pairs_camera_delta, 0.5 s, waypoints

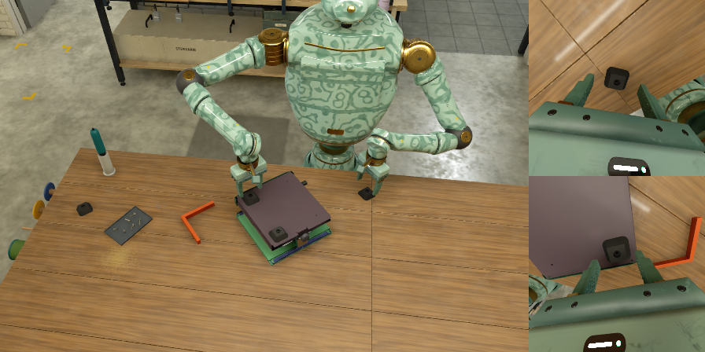R -49 44 1650, 2 68 73, -85 40 -34, 62. L 372 29 1756, -5 69 72, -54 -62 56, 76. Base. Camera 1385, -3 -68 -73

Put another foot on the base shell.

R: position x=+1 y=+0 z=+0 rotation rx=-0.1 ry=+0.7 rz=+0.0 | L: position x=+5 y=+12 z=+24 rotation rx=+1.2 ry=+3.9 rz=-2.0 | base forward=+0 left=+0 turn_left=+0.0
